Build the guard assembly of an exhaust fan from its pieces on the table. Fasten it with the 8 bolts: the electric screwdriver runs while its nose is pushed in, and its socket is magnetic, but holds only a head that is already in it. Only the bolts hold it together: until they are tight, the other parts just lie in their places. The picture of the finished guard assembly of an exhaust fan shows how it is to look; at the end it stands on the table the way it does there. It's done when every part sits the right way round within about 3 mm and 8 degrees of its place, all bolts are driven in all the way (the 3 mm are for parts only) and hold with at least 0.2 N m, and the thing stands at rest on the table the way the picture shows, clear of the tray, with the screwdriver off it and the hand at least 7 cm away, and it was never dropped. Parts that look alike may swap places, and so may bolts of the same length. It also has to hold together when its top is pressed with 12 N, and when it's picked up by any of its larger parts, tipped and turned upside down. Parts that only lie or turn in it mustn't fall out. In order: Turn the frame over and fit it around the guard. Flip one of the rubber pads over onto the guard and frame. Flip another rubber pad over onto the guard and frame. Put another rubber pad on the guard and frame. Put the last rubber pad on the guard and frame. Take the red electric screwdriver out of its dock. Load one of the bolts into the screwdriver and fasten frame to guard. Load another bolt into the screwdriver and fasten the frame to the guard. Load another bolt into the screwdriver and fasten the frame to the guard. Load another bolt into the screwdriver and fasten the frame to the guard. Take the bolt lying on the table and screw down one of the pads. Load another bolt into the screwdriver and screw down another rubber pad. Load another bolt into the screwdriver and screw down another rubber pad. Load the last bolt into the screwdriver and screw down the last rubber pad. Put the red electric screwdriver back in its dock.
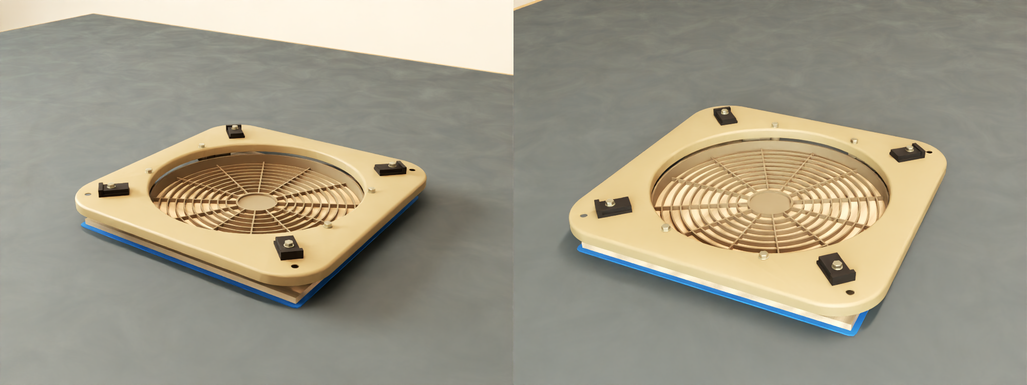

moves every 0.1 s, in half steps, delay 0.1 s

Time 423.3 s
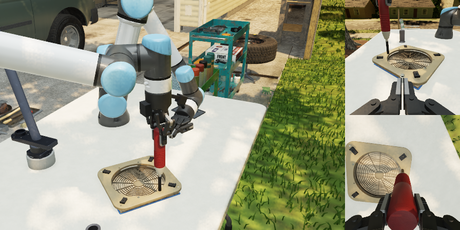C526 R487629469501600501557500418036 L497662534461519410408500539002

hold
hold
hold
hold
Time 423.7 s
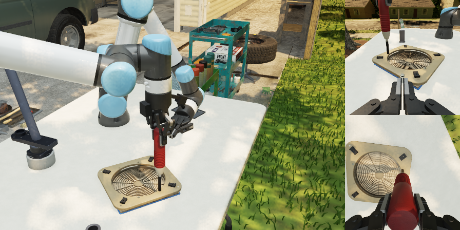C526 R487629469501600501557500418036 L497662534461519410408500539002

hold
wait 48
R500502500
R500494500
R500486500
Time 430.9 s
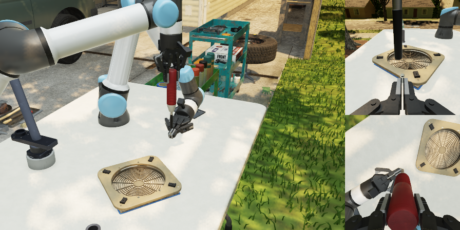C526 R497604530502600498420500440035 L497662534461519410408500539002

R500504500
hold
hold
hold
hold
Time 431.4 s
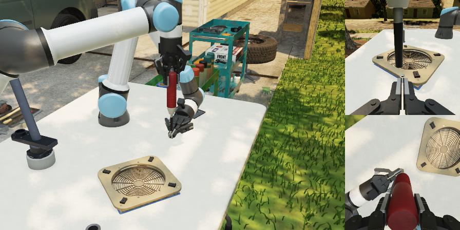C526 R496606530502600498420500440035 L497662534461519410408500539002

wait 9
R499498502
R498502503
R496506507
R496508507
R497506505 L500498500
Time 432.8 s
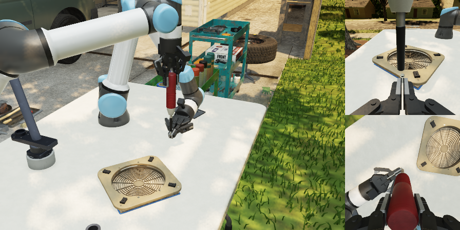C526 R496607532502600498420500440035 L497662534461519410408500539002

R499504502
hold
R500500500
R500502500
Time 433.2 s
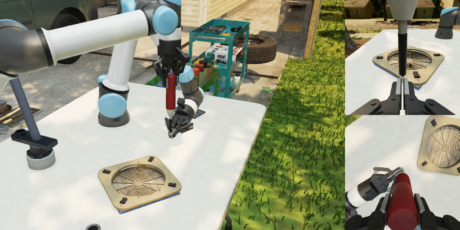C526 R496608532502600498420500440035 L497662534461519410408500539002

R499502502
R497500501
R496500500
R498502496
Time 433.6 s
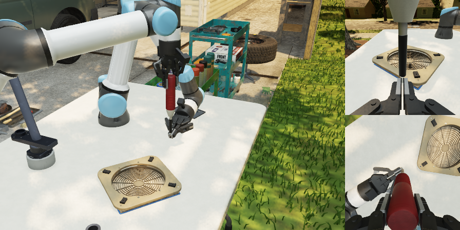C526 R495609532503600498420501440036 L497662534461519410408500540002

R502502497 L500500500
R506500497
R506500501499496502500
R502500504500488500500
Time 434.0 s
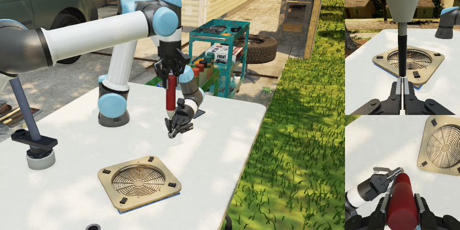C526 R496609531501600498421500439036 L497662534461519410408500539002

R499500506499474497500
R497500505501462498500 L500498500497500501500
R497500501501454498500
R498500499502450501500
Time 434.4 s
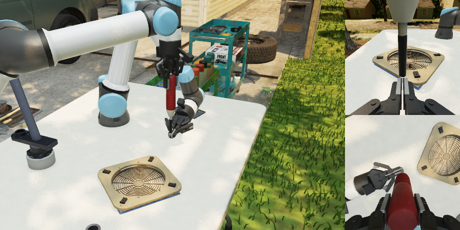C526 R496609532503600498440500420035 L497662534461518410408500539002

R501500498502450501500
R501502498502452501500
R502500501500452500500
R501500503500452500500
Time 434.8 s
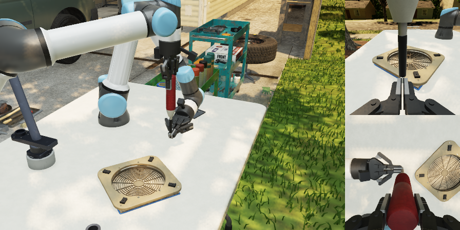C526 R496609532503600499474500403035 L497662534461518410408500539002

R499502502500450500500
R499502502502450501500
R498502499502450501500
R499502497502450501500
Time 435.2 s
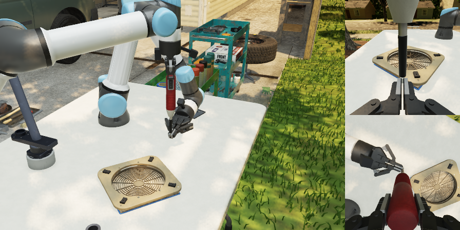C526 R496609532503600500513499401036 L497662534461518410408500539002

R501500498502452501500
R501502498500452500500
R500502500500450500500
R498500499500458500500
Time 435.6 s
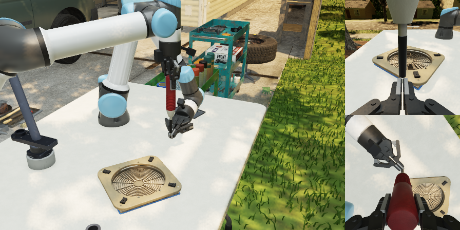C526 R496609532502600501549500413036 L497662534461518410408500539002

R500502500500480500500
R500500500500494500500
hold
hold
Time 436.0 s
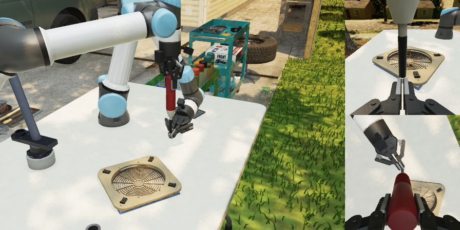C526 R496609532502600501557500418036 L497662534461518410408500539002

hold
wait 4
L500500500500500500506
hold
hold
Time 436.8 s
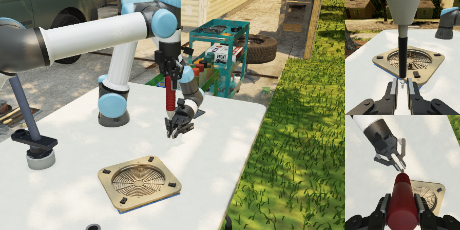C526 R496610532502600501557500418035 L497662534461519410408500539012

hold
hold
L504498509
L509494521
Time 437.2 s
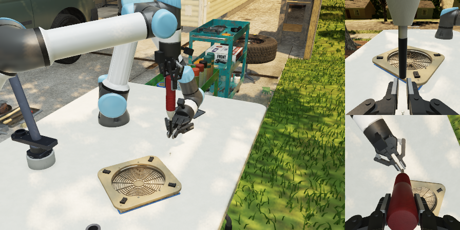C526 R496610532502600501557500418035 L498662535461518410408500539012

R498488499 L512494539505500498500
R497480498 L516494557514498496500
R482480487 L515500580525496493500
R460490473 L511506598535494490503
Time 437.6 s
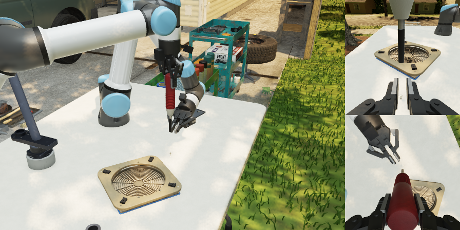C526 R494607530502600501557500418035 L500661547464528411407499537012

R440502459 L509508606543492490503
R427514450 L509510606544494491503
R419518445 L508510603544494491496
R415516443499500502500 L506510602545494489500
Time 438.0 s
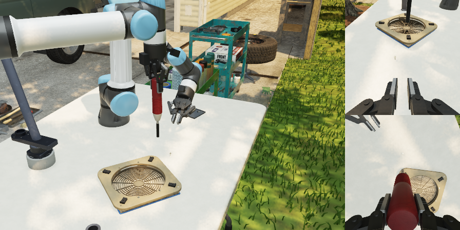C526 R479610520502600502557500418035 L502663571472557422405495530012

R416516446 L505510604545494489500
R418516447 L508508608545494489500
R421518449 L511506607545494489500
R428520452 L510504604545492489500
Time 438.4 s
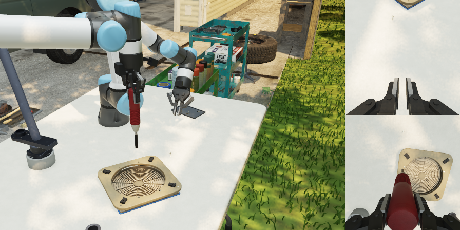C526 R461615508502600502557500418035 L504665594482580443403495523011

R444524461 L511504607547492490500
R464526475 L510506604547494490503
R480526486 L511506607545494489503
R491520495 L512504605545492489495
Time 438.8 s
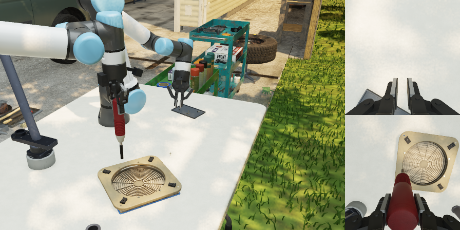C526 R451621502502600501557500418035 L506666618492595471401496516014

R498512499 L512506601543492490500
L510506595540494490500
L507516573532494493500
L503528543521496496500
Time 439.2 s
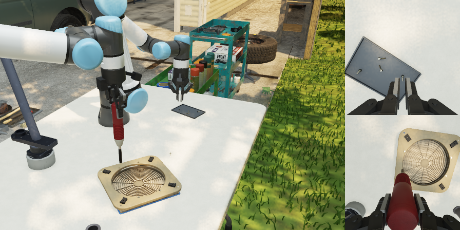C526 R451623501502600501557500418035 L508668637499600497400499510008

L502532522
L500530509505500498500
L500520500
L501506498503500499500
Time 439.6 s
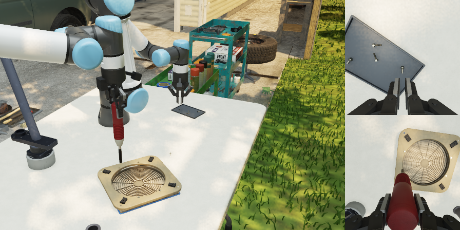C526 R451623501502600501557500418035 L508674640500600502400499509008

hold
L500500500
hold
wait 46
R498498499 L500504500
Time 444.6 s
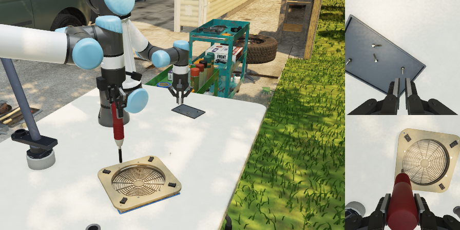C526 R451623501502600501557500418035 L508674640500600502400500509008

R495502497 L500512500
R492504498 L500522500
R492504498 L500528500
R494504499 L499526502
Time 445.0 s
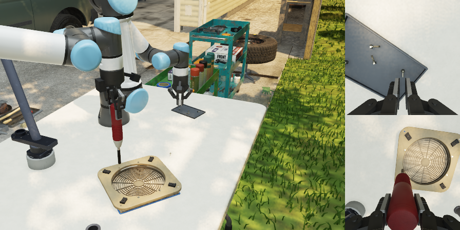C526 R450624501502600501557500418035 L508678640500600502400499509008

L501518503
R500502500 L500512500
R500502500 L500508500
R498502499 L500506500
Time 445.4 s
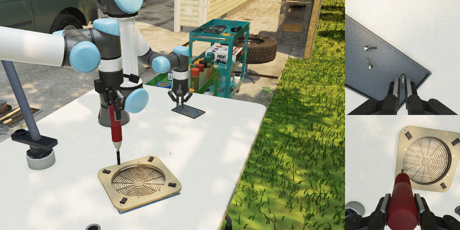C526 R449625501502600501557500418035 L508681640500600502400499509008

R498500499 L500504500
R500500500
hold
L500504500501500498495
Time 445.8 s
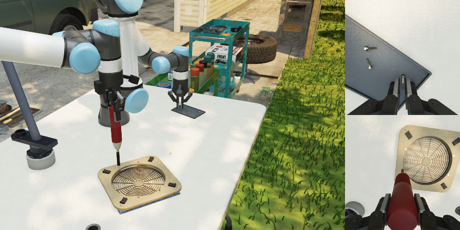C526 R449626501502600501557500418035 L508681640500600502400500509008

hold
hold
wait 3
L500502500
L498498499
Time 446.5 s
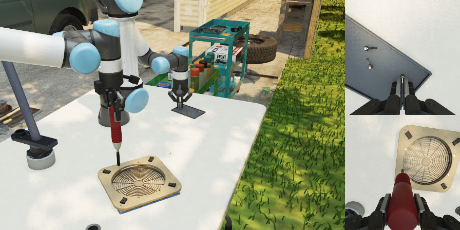C526 R449626501502600501557500418035 L508681640501600503400500509002

L498492499
L501486503
L501486503
L500490500
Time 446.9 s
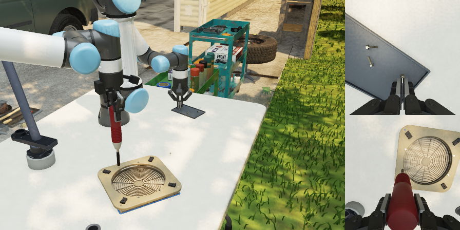C526 R449626501502600501557500418035 L508679641501600503400500509002

hold
hold
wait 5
R500500500 L501492498
L500482496497502501500
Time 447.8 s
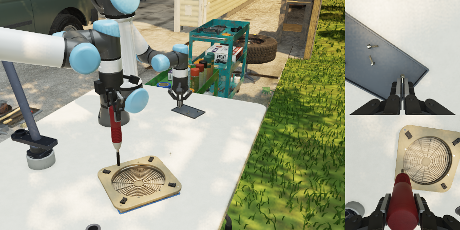C526 R449626501502600501557500418035 L508678640501600503400500509002

R500502500 L498476478492502502500
R502504501 L497476457484502505500
R501506503 L493482432474506509500
R499506502 L491488410465506510500
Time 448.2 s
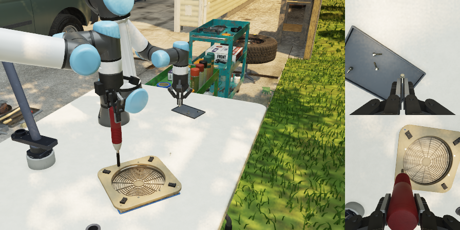C526 R449627501502600501557500418035 L508673633498600494401499511002

R500504500 L490488400460506510500
R500504500 L487486396459508511500
R498502499 L486486398459508511500
R498500499 L486488398457506510500
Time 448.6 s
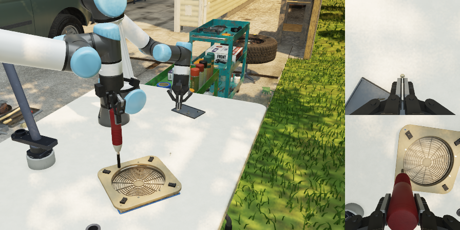C526 R449629501502600501557500418036 L505671611490594468402495518002

L489488397457506510500
L491488398457508510500
L492488397457508510500
R500500500 L489490397457506510500
